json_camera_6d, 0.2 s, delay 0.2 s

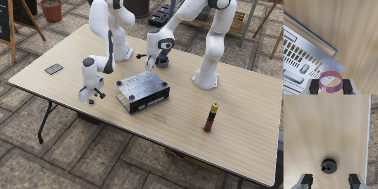R -317 19 1663, -5 73 68, -57 54 -62, 56. L 64 -187 1782, -5 73 68, 32 -63 71, 36. Camera 1215, 5 -73 -68
{"right": {"position": [-0.317, 0.019, 1.663], "rotation": [0.819, 0.418, -0.392, -0.571, 0.535, -0.622], "gripper": 0.056}, "left": {"position": [0.064, -0.187, 1.782], "rotation": [-0.946, -0.250, 0.208, 0.322, -0.631, 0.706], "gripper": 0.036}}

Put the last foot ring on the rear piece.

{"right": {"position": [-0.317, 0.019, 1.663], "rotation": [0.820, 0.418, -0.392, -0.571, 0.536, -0.622], "gripper": 0.056}, "left": {"position": [0.064, -0.177, 1.791], "rotation": [-0.946, -0.250, 0.208, 0.322, -0.631, 0.706], "gripper": 0.030}}
